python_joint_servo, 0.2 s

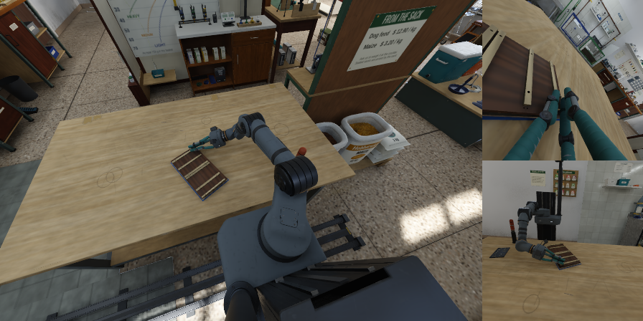R joints 32 -39 90 58 70 81 -80, 661 256 42, 11 95 -29, 3 29 96, 13. Torso joints 725. Base. Camera 8 148 787, 54 -16 -83, -29 -96 0
arm.servo_j([0.555, -0.688, 1.569, 1.017, 1.215, 1.410, -1.388])
arm.gripper.move(0.013)
torso.move(0.725)
base.move(0.000, 0.000, 0.000)

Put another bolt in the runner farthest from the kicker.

arm.servo_j([0.558, -0.691, 1.562, 1.023, 1.215, 1.410, -1.387])
arm.gripper.move(0.017)
